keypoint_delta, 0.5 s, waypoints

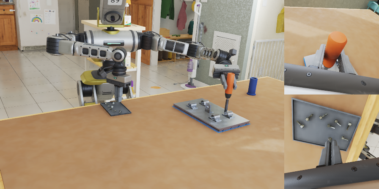R -87 488 1290, 0 100 0, -79 0 61, 3. L 388 374 1198, 0 40 -91, -100 0 0, 30. Base. Camera 1285, 2 34 94, 100 -4 0

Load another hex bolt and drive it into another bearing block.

R501501499495500504502499498 L500510499509501500489501500 B500500500
